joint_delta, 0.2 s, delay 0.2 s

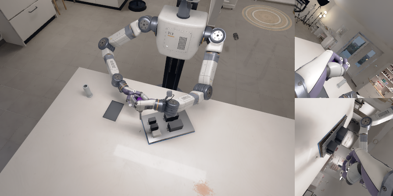R joints 25 56 -45 108 131 -21 -162, 557 -141 889, 90 38 -19, -39 92 -1, 0, tips 18 42 106, 19 54 107, 7 44 67, -10 41 60, -22 41 54. L joints 50 4 -34 75 105 -50 23, 587 -140 1091, -49 -87 0, -87 48 -13, 0, tips 36 -65 102, 20 -37 69, 5 -35 70, -9 -30 67, -21 -28 67. Torso joints 653. Base. Camera 1045 81 1784, -54 -16 -83, -30 95 2

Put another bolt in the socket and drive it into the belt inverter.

R517431547425456339519500t500502499i500498499m500500500r500500500l501500499 L502502498503497501504500t498497499i502493487m500492487r499487483l498487481 B500500500
